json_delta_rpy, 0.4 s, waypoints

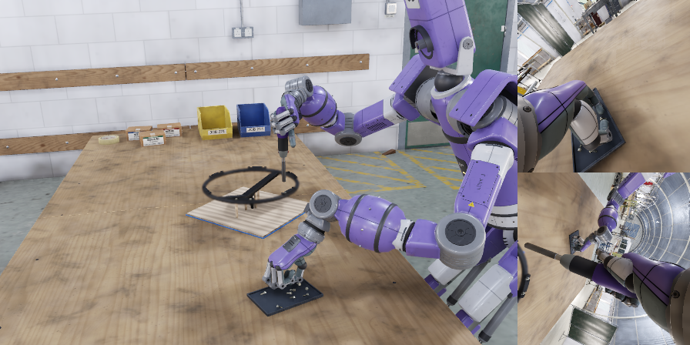R 563 -139 293, 87 32 -37, -36 93 -4, 0, tips 66 96 79, 21 40 86, 5 32 75, -11 26 61. L 583 204 -1, 0 0 -100, -96 -27 0, 5, tips 18 -32 106, 18 -62 108, 7 -43 75, -10 -41 66. Base. Camera 765 1236 646, -12 -94 -32, -99 14 -4

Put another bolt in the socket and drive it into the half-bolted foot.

{"right": {"position": {"x": 0.6, "y": 0.4, "z": 0.8}, "rotation": {"roll": 0.2, "pitch": 1.0, "yaw": -0.2}, "thumb": {"thumb_x": -1.5, "thumb_y": 0.0, "thumb_z": 0.9}, "index": {"index_x": 0.4, "index_y": -0.2, "index_z": -6.6}, "middle": {"middle_x": 0.6, "middle_y": 2.5, "middle_z": -9.5}, "ring": {"ring_x": -0.1, "ring_y": 4.3, "ring_z": -6.3}}, "left": {"position": {"x": 0.1, "y": 0.4, "z": -1.7}, "rotation": {"roll": -0.3, "pitch": 0.1, "yaw": 0.0}, "grip": 0.00, "thumb": {"thumb_x": 0.0, "thumb_y": -4.4, "thumb_z": 0.0}, "index": {"index_x": 1.3, "index_y": 8.6, "index_z": -0.2}, "middle": {"middle_x": 0.0, "middle_y": 0.0, "middle_z": 0.1}, "ring": {"ring_x": 0.0, "ring_y": -0.1, "ring_z": -0.6}}, "base": {"forward": 0.1, "left": 0.1, "turn_left": 0.0}}
